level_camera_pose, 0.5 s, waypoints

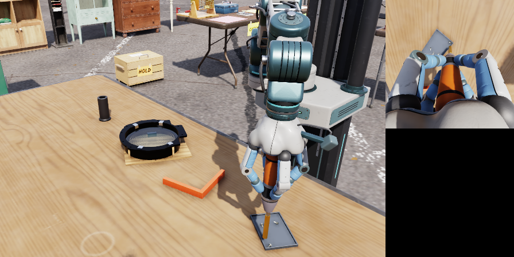R 164 429 594, -1 100 -1, -100 -1 -7, 28, tips 0 -23 157, 25 0 156, 0 24 157, -23 0 157. Base. Camera 1354, 0 45 89, 100 0 0
R541607398499600499400499493028t500500500i500500500m500500500r500500500 B500500500

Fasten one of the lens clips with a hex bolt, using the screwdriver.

R562612408459588475411468533013t499521490i459506468m496455465r544506466
